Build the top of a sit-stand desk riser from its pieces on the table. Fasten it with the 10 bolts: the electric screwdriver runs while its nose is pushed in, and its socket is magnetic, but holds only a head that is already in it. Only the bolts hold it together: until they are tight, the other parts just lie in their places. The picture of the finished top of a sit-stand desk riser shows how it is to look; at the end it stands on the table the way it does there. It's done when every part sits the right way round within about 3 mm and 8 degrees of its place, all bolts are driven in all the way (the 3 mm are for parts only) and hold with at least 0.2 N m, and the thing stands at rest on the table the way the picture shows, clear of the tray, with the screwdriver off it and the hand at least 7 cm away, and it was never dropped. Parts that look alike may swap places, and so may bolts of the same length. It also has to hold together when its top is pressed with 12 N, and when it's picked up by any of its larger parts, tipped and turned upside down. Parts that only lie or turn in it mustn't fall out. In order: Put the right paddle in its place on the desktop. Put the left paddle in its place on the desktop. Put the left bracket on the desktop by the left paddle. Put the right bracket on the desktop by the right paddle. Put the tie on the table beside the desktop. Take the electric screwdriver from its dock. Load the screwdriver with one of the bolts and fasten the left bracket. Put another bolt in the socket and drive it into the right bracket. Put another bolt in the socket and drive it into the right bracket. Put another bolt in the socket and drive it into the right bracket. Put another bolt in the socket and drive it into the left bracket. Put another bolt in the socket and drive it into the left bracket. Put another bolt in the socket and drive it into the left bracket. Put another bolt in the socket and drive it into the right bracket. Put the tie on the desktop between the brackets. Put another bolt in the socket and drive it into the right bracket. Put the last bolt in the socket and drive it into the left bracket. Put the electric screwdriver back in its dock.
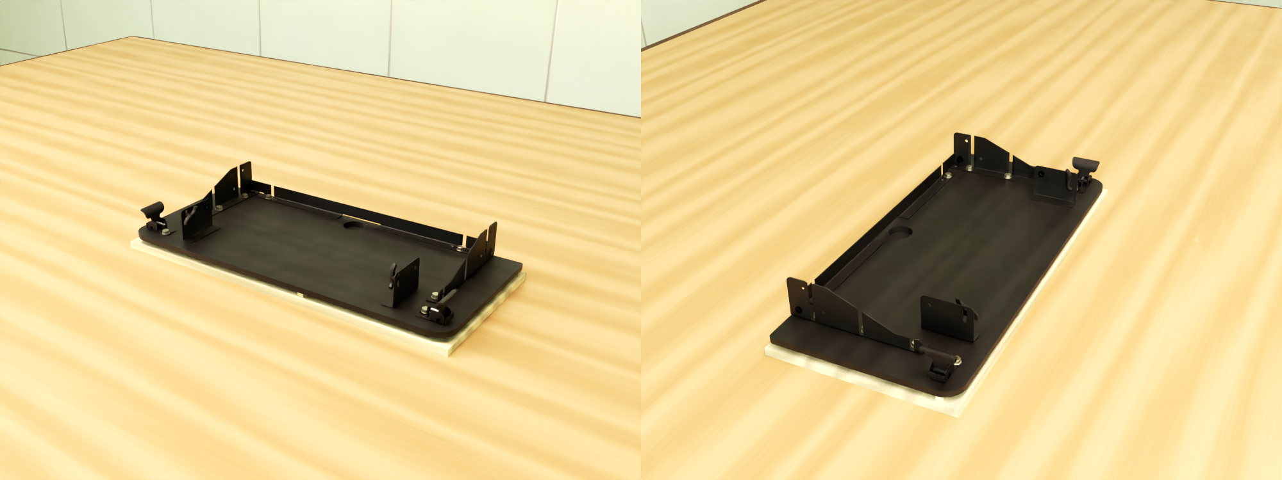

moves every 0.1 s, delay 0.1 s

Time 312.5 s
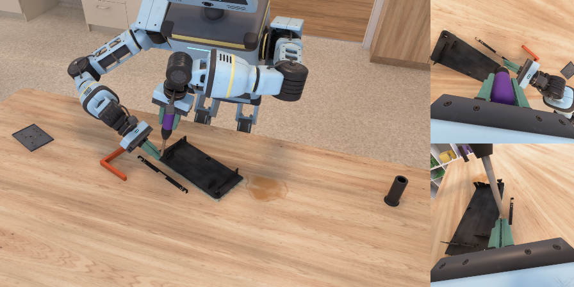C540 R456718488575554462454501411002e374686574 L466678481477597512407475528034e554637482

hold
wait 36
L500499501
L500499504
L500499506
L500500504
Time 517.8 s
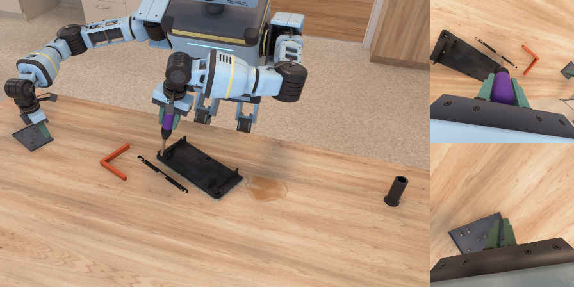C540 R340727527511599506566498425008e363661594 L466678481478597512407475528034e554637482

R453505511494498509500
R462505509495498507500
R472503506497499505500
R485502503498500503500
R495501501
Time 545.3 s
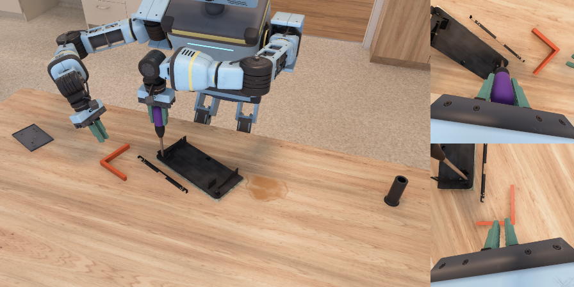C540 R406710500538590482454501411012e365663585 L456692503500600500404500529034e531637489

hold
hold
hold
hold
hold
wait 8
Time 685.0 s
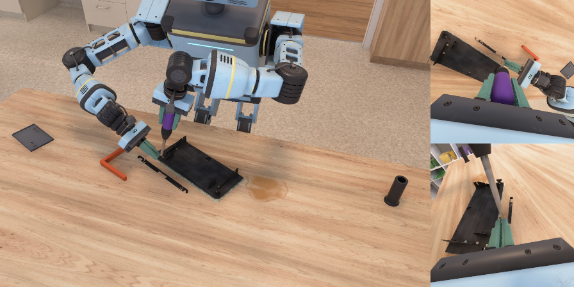C540 R455718488575554462454501411002e372675572 L466678481477597512408475528034e554639482

R502500500
R501501500
R501501500
hold
R501500501
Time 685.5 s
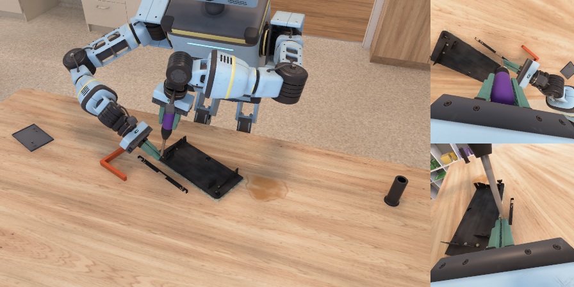C540 R456718488576553462454501411002e372676572 L466678481477597512408475528034e554639482

hold
hold
hold
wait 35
L501499502
L501498505
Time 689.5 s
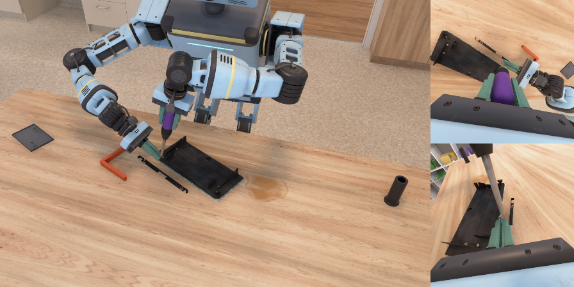C540 R456718488576553462454501411002e372676572 L466678481477597512408475528034e554639482

L501499506
R500499500 L500500503
L499501501
L499501500
L500501500
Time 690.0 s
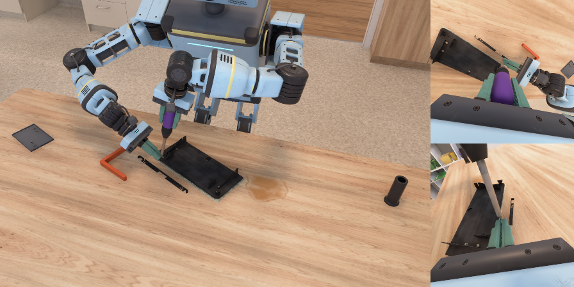C540 R456718488576553462454501411002e372675572 L466678483477597512408475528034e554639482

hold
L500500500
L500501500
L499501501
L499501501
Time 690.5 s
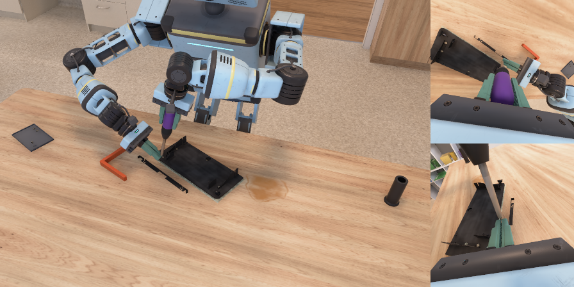C540 R456718488576553462454501411002e372675572 L466679483477597512408474528034e554639482

L499502501
L500503501
L500504500
L499505500
L499506501
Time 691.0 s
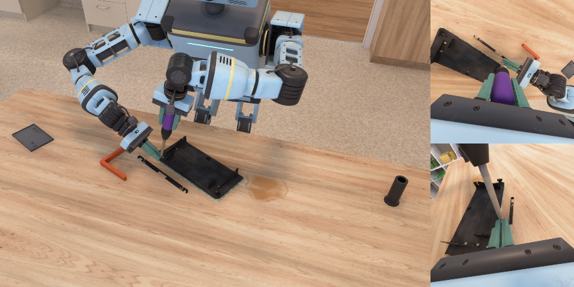C540 R456719488575554462454502411002e372675572 L466680483477597512408474528034e554640482

L499506501
R501496499498500498500 L499505501
R501496499497500496500
R500497499497500494500 L499504501
R501498500496500492500
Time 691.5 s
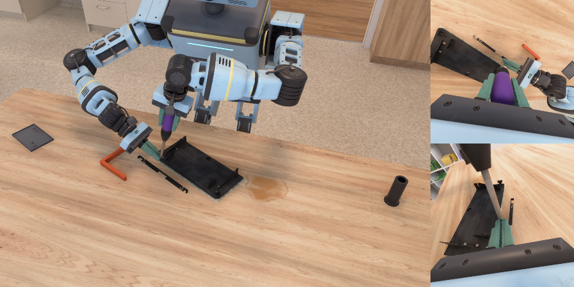C540 R456718488577551461454501411002e373676572 L465681483477597512408474528034e554640482

R501498500495500491500
R502499500495500490500 L500503501
R502499500495500490500 L500503501
R502499500495500490500
R501498500496500491500 L499503502
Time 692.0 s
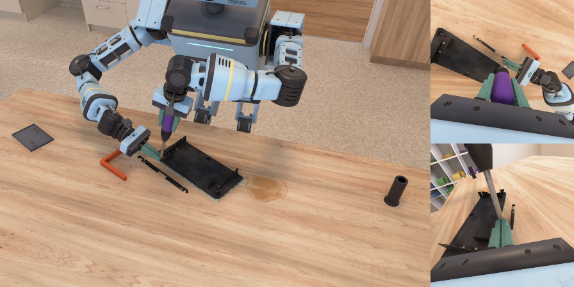C540 R457719488584535457454501411001e375685577 L465681483477597512408474528034e554641482

R501498500497500493500
R501498500497500496500
L500502501
L500501501
R501498500500500499500 L501499500
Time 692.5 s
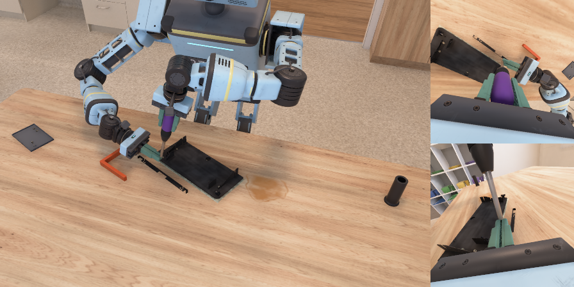C540 R457719488586526456454500411002e377691581 L465681484477597511407475528034e554641482

L500498500
hold
R500500500 L500501501
hold
hold
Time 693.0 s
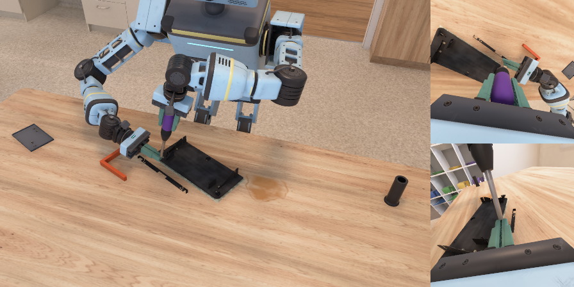C540 R457718487586526456454501411002e377691581 L465681484477597511408475528034e554640482

hold
hold
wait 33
R500499500500500499514
R500499500500500499510 L500499500
L500498499
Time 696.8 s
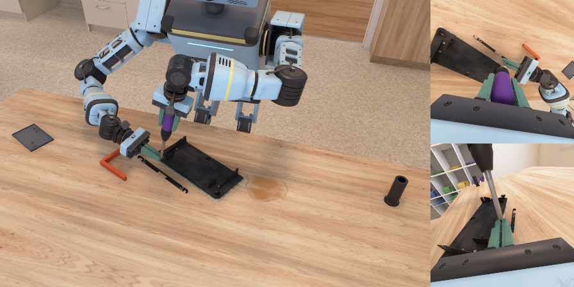C540 R457719487586526456454501411008e377691581 L465681484477597512408474528034e554641482

hold
hold
hold
hold
R495499502
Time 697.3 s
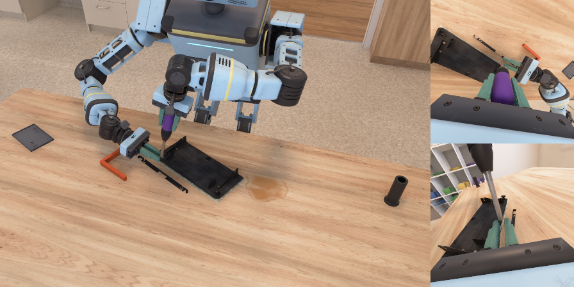C540 R457718487586525456454501411012e378691581 L465681484477597512408475528034e554640482

R491497505e494493505 L501497500
R490497506 L503491499
R491497505 L507486497500500499500
R495498503 L519485490498500497500
L530487483497500495500
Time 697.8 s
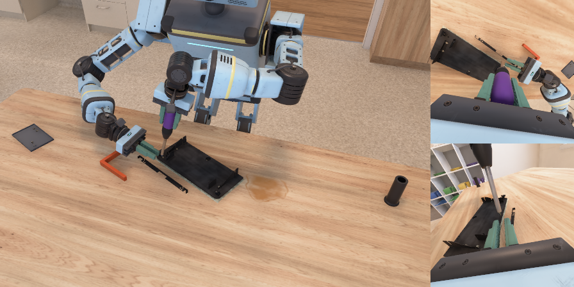C540 R453717489586525456454501411012e375689583 L467678483478597512407475528034e555639482

L537493479497499493500
L540500479497500493500
L541506478496500493500
L541510478496500492500e526498501
L539514479496500493500
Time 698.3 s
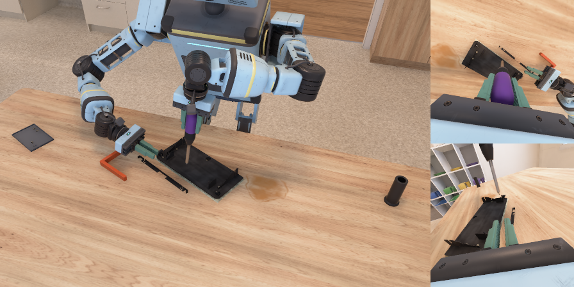C540 R452717490586525456454501411012e375689584 L487676472489599505405488529034e567636482

L535517482497500494500
R500500501 L526522487498500495500
L514522492499500497500
L506518496
R500500500 L502513498
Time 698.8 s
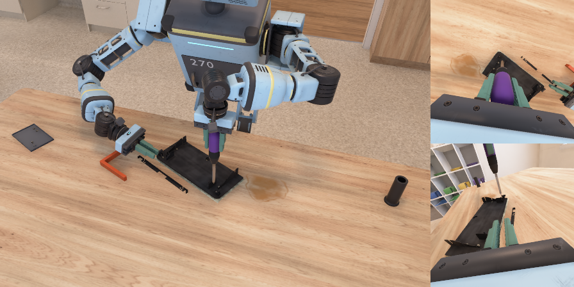C540 R452717490586525456454501411012e375689584 L503687464500600500404499530034e577640482

L501508499
L501504499
L500503499
L500502500
hold
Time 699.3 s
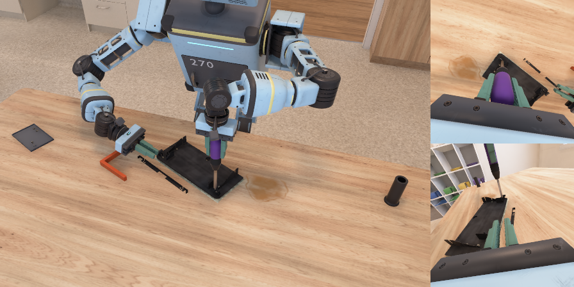C540 R452717490586525456454501411012e375689584 L504692463500600500404500529034e578642482

L501500500
hold
hold
hold
L500499501
hold
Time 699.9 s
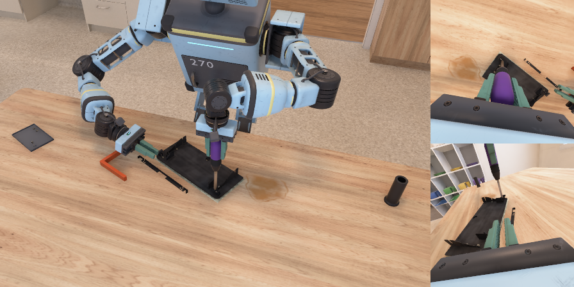C540 R452717490586525456454501411012e375689584 L504692463500600500404500529034e578642482

L500499500
hold
hold
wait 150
L500501500
hold
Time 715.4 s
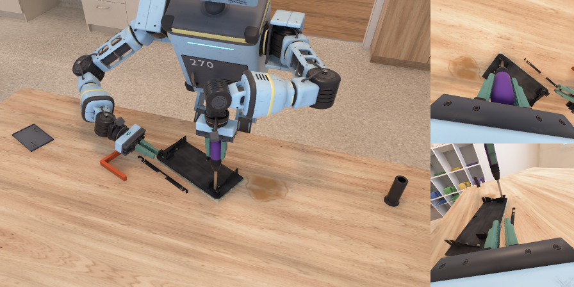C540 R452717490586525456454501411012e375689584 L504692463500600500404500529034e578642482

L501501500
hold
L500500500
hold
L500500500
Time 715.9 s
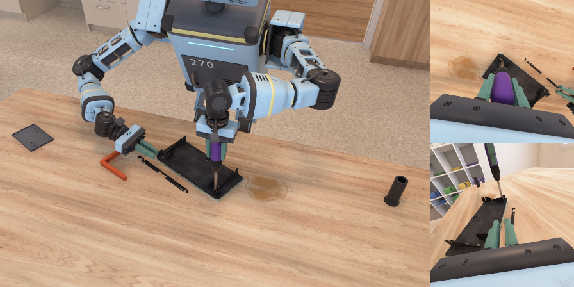C540 R452717490586525456454501411012e375689584 L504693463500600500404500529034e579643482

L500500500
L500500500
hold
L500500500
hold
L500500500
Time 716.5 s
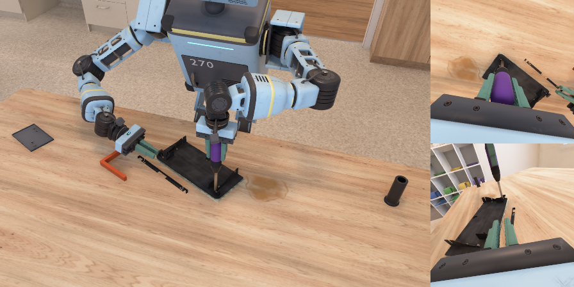C540 R452717490586525456454501411012e375689584 L504694463500600500404500529034e578643482

L500500500
L500500500
L500500500
hold
L500500501
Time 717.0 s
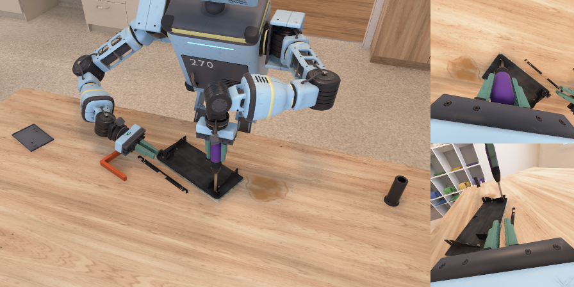C540 R452717490586525456454501411012e375689584 L504694463500600500404500530034e578644482

hold
L500500500
hold
L500501500
hold
L500499500
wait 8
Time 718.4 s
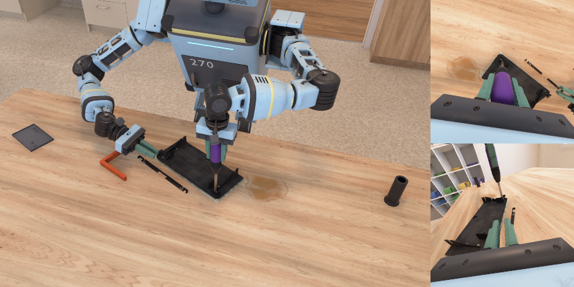C540 R452717490586525456454501411012e375689584 L504695463500600500404500529034e578644482

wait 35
L500500500
L499500499
hold
L500500499
L501500499499500500500
hold
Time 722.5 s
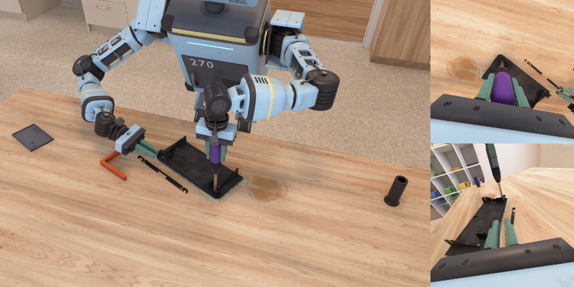C540 R452717490586525456454501411012e375689584 L504695462500600501404500530034e578644482

L501499500
L501499501
hold
hold
L500499500
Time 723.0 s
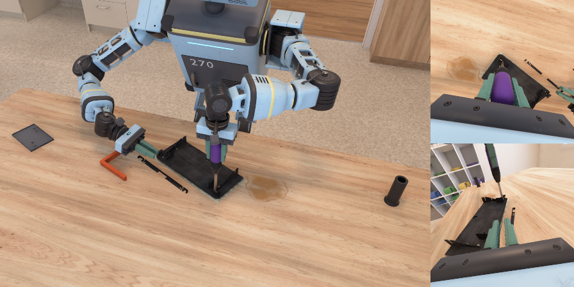C540 R452717490586525456454501411012e375689584 L504695463499600500404499529034e579644482

L499499500
hold
hold
L500499499
hold
hold
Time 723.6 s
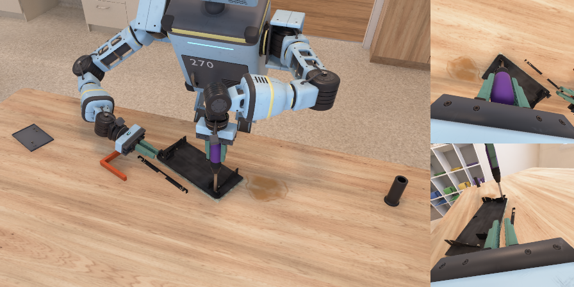C540 R452717490586525456454501411012e375689584 L504695463500600500404500529034e578644482

L500500500
hold
hold
hold
hold
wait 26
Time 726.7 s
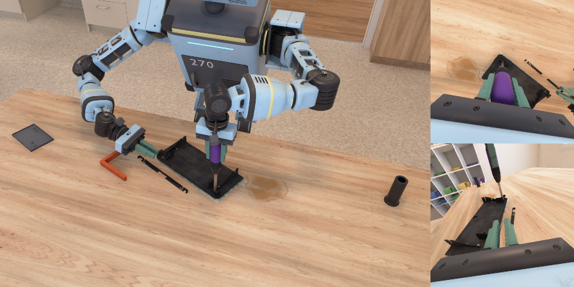C540 R452717490586525456454501411012e375689584 L504695462500600500404500529034e578644482

hold
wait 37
R501500498
R506499492501500501500
R512499484502501503509
R518499475502501505500
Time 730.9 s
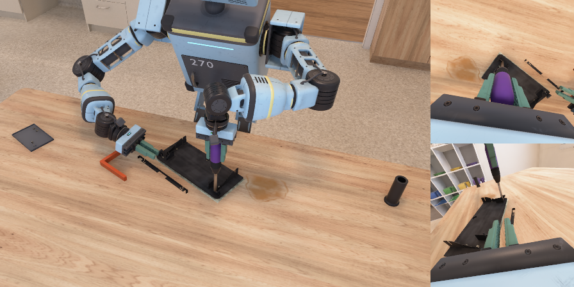C540 R454717488586526456454502411012e376689582 L504695463500600500404500529034e578644482

R524500470503501506515
R527501467504502507500
R528502466504502507513
R527503466504502507500
R526505465504502508512
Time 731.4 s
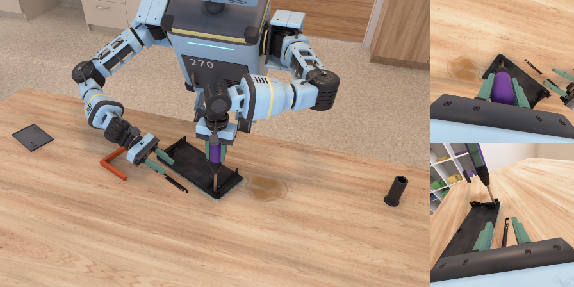C540 R467717472582538456452502412046e382684561 L504695462500600500404500529034e578644482

R526506464504502508500
R526507464504502507500
R526509466504502507500
R527510468504502507500e538488467
R526511472503502506500
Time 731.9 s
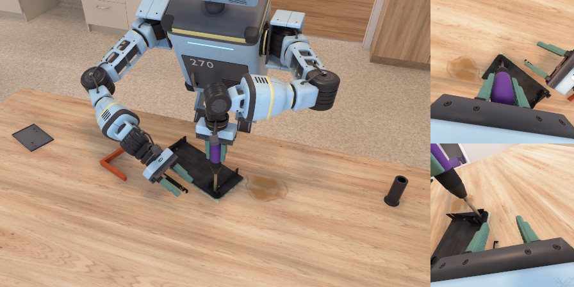C540 R482721453574552457449502414058e399678539 L504695462500600500404500529034e578644482

R523510479502501504504
R518507489501501502500
R515503497500501501500
R514502501
R514502502
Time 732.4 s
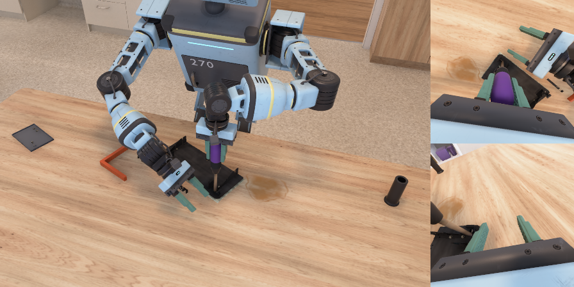C540 R493725444570558458448501415062e415676530 L504695462500600500404500529034e578644482

R513502501
R511502501
R506501501500500500503
R501500500
R499500500500500500495
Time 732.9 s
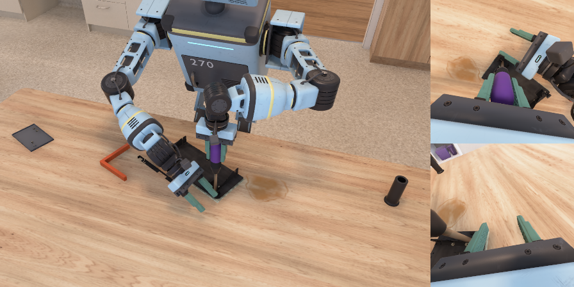C540 R500726444570558458447501415065e418675529 L504695462500600500404500529034e578644482

R500500500
R500500500
hold
hold
hold
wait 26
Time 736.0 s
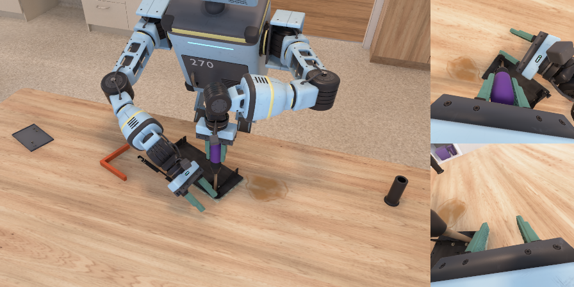C540 R499726444570558458447501415060e418675529 L504695462500600500404500529034e578644482

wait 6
R501501502
R503503504
R503503505
R502503505
R501502504
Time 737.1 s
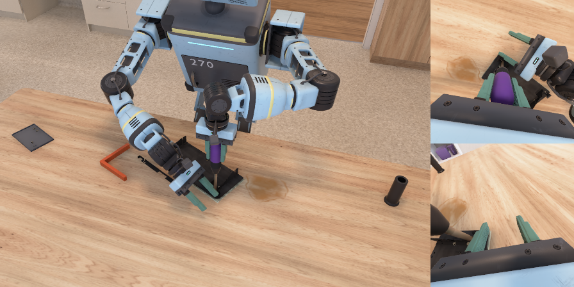C540 R501727446570558458447501415060e418676529 L504695462500600500404500529034e578644482

R501501503
hold
R501499501
hold
R501500500
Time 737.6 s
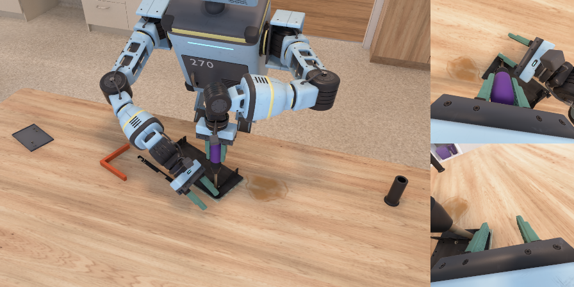C540 R501727447570558458447501415060e417675529 L504695462500600500404500529034e578644482

hold
hold
hold
hold
hold
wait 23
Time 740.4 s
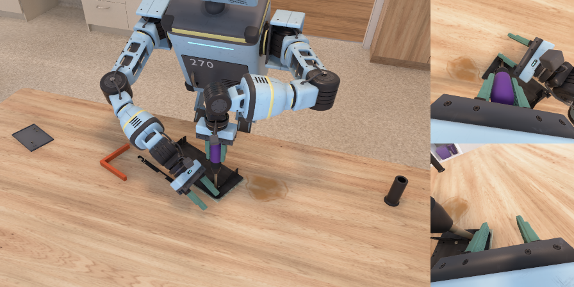C540 R501727447570558458447501415060e417675529 L504695462500600500404500529034e578644482

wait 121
L500501500
L500503500
L501504500
L501505500
hold
L500504500
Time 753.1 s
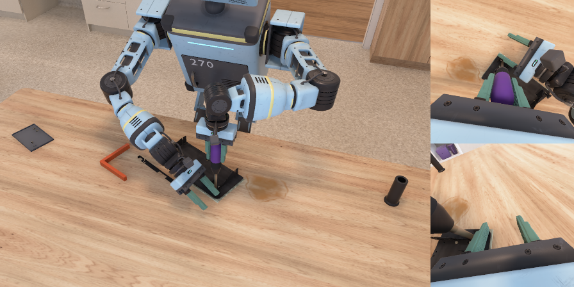C540 R501727447570558458447501415060e417675529 L504695463500600500404500530034e579644482

hold
L500505499
hold
hold
L501504500
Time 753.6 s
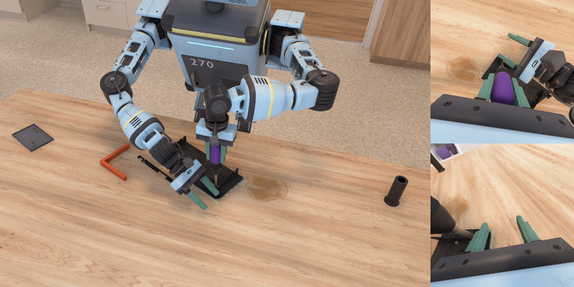C540 R501727447570558458447501415060e417675529 L504696462500600500404500529034e578644482

hold
hold
L501505499
hold
hold
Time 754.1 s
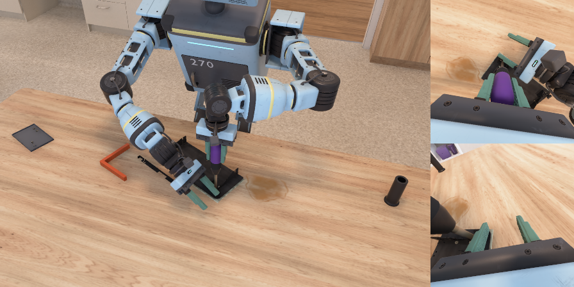C540 R501727447570558458447501415060e417675529 L504696463500600500404500530034e579644482

L501505500
hold
hold
hold
hold
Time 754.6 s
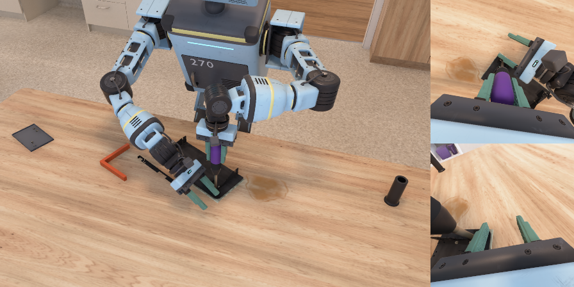C540 R501727447570558458447501415060e417675529 L504696463499600500404499530034e579645482

L500504499
hold
L500504500
hold
L500505500
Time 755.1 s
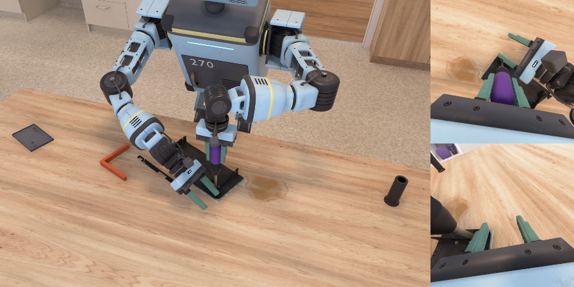C540 R501727447570558458447501415060e417675529 L504696463500600500404500529034e578645482

hold
hold
hold
hold
hold
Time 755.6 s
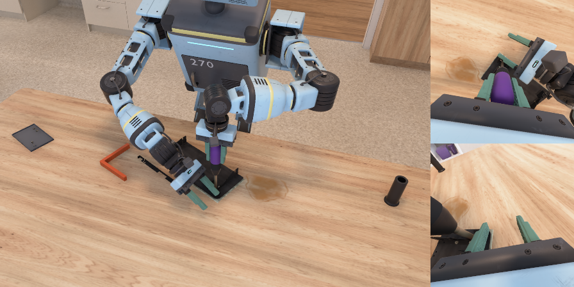C540 R501727447570558458447501415060e417675529 L504696463500600500404500529034e578645482

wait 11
L501501500
L501499500
L501499500
hold
hold
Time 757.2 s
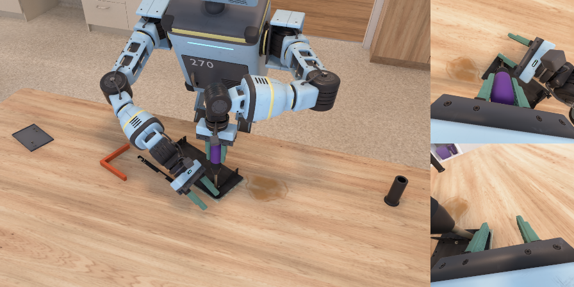C540 R501727447570558458447501415060e417675529 L504696463499600500404500529034e579644482

hold
hold
hold
hold
hold
hold
L500501500500500499500
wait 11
R499499498
R497498495
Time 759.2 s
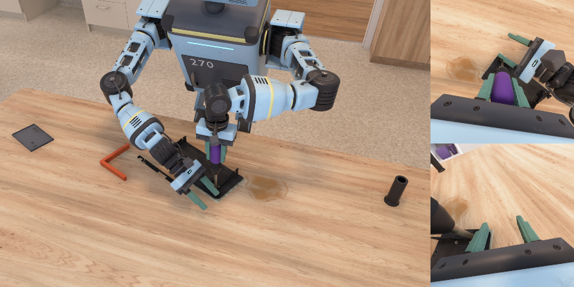C540 R501727447570558458447501415060e417675529 L504696463500600500404500529034e578644482

R491497493
R483496493
R476495497500500501500
R473495504501499502500
R476495516501496504488
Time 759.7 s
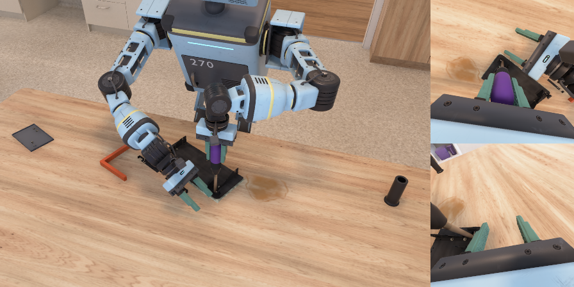C540 R494725444570558458448501415060e414675530 L504696463500600500404500529034e578644482

R483495532502492507500
R488496542503490510476e471476508
R490497546504490510500
R490500548504489510475
R490503549504488510500
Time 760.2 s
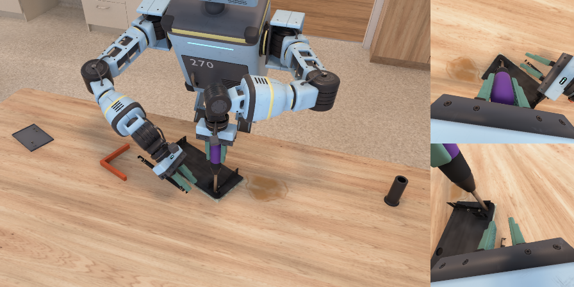C540 R485722462566569469460498409027e399666535 L504696463500600500404500529034e578644482

R489504550504488510487
R489504550505488510500e484484510
R490506546505489509500
R491509539504490507500
R493512528503493505500
